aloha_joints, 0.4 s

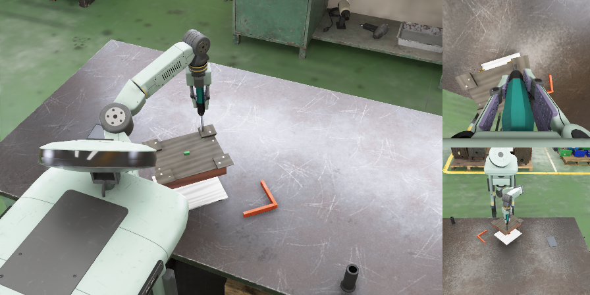R joints -44 120 85 65 64 105 -52, 799 68 329, 2 -1 -100, 45 -90 2, 27. Torso joints 616. Base. Camera -470 -560 1448, 67 29 -69, 39 -92 -1
[-0.771, 2.097, 1.480, 1.135, 1.119, 1.836, -0.914, 0.22, 0.616, 0.000, 0.000, 0.000]

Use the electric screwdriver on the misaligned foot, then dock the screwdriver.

[-0.770, 2.110, 1.493, 1.142, 1.118, 1.835, -1.782, 0.00, 0.617, 0.000, 0.000, 0.000]
